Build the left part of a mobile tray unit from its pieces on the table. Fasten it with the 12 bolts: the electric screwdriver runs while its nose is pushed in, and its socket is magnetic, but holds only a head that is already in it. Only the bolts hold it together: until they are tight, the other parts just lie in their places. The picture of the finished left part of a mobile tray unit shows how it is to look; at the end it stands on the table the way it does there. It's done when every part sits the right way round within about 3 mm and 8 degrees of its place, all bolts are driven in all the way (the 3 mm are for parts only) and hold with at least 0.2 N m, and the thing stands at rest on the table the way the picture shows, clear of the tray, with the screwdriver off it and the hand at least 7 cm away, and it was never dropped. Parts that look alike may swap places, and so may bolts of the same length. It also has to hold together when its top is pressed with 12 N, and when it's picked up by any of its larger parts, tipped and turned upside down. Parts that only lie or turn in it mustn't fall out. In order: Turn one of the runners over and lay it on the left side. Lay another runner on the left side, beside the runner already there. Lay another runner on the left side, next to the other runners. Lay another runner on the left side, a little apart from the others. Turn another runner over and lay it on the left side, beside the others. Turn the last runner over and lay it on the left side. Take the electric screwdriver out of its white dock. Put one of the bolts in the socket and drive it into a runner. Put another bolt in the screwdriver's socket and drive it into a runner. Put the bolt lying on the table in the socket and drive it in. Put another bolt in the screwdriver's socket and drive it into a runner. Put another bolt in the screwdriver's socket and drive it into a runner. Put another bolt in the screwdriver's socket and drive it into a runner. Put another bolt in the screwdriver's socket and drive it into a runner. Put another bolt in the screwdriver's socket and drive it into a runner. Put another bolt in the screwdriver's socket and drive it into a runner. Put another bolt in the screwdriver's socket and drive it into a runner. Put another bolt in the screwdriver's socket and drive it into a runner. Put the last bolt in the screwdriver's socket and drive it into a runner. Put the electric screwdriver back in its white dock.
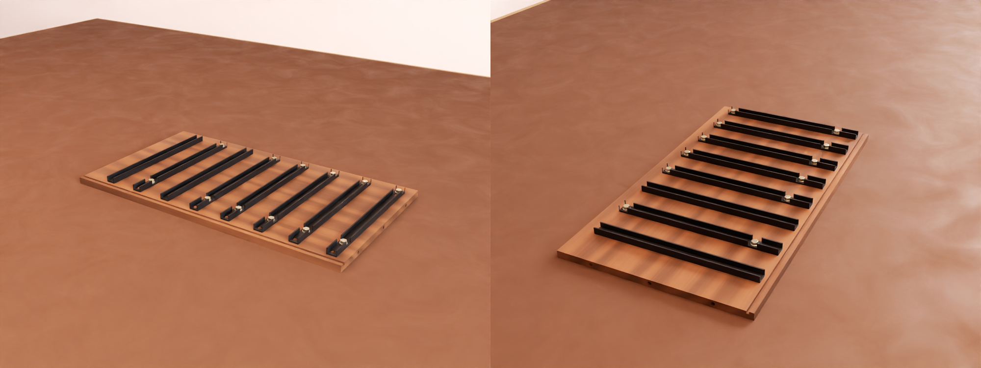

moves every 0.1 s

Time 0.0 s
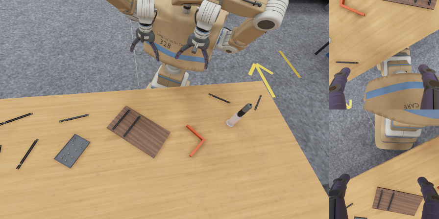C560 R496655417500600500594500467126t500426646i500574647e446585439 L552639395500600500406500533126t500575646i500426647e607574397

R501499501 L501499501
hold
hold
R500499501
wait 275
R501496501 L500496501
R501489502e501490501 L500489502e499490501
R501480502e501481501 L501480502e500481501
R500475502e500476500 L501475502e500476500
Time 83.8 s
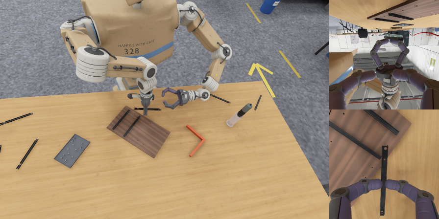C560 R503700361499600499496501600004t500489630i500509631e460602343 L525686370402500478522500402028t500522630i500478630e606658440

B504517510
hold
hold
hold
hold
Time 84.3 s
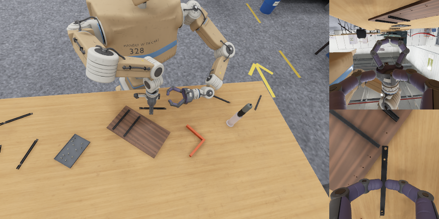C560 R508700363500600499494501600004t500489630i500509631e465602344 L529686372403500476524500403028t500522630i500478630e610658443

hold
Ri500487491
hold
hold
hold
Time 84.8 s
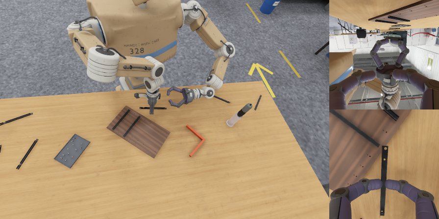C560 R508700363500600499494501600004t500489630i500509631e466602344 L530686372403500476524500403028t500522630i500478630e610658443

hold
hold
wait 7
R498500495500496500500
R497502486500488500500
R497503476500480500500
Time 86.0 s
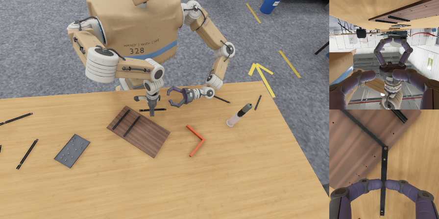C560 R508700359500600499483500599004t500489630i500509631e465602344 L530686372403500476524500403028t500522630i500478630e610658443

R497504469500476500500
R497505466500474500500
R496506467500473499500
R496506467499472499500
R496506467499472499500
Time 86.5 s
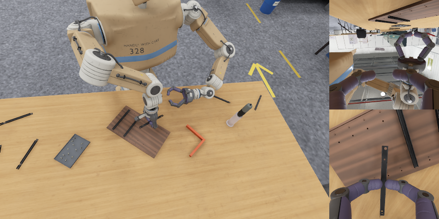C560 R507704341500600500440500580004t500489630i500509631e462603341 L530686372403500476524500403028t500522630i500478630e610658443

R497506466499473500500
R496506466499474500500e500514496
R496509472499477500500e499520494
R496514481499484499500
R498517490499491499500e502521496
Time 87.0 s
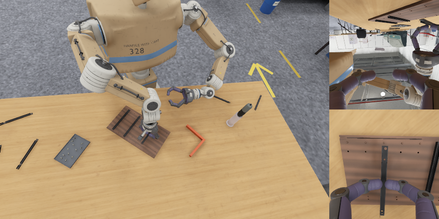C560 R506710326500600499414500552004t500489630i500509631e461609340 L530686372403500476524500403028t500522630i500478630e610659443

R498518497 Le499500498
R498514500500499500500
hold
hold
hold
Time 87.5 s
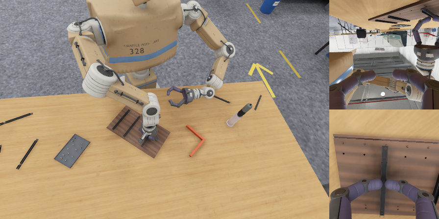C560 R506715326500600499413500550004t500489630i500509631e461615339 L530686372403500476524500403028t500522630i500478630e611658443

hold
Ri500488492
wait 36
R497501499
R496502497501501499500
R496501497
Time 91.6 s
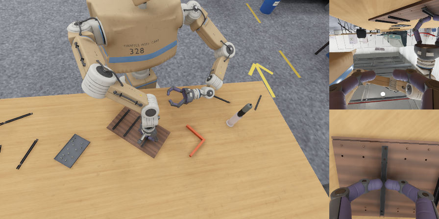C560 R506716325501600500414500551004t500489630i500509631e461616338 L530686372403500476524500403028t500522630i500478630e611658443

hold
hold
hold
hold
hold
R499499501
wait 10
Ri500488493
hold
hold
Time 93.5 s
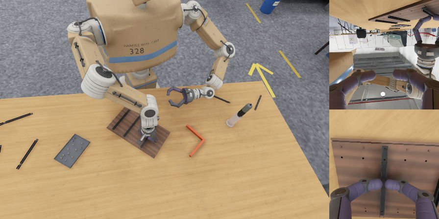C560 R506716325501600500414500551004t500489630i500509631e460616338 L530686372403500476524500403028t500522630i500478630e611658443

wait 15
R500499501
hold
R499500501
R499500501
R499500501
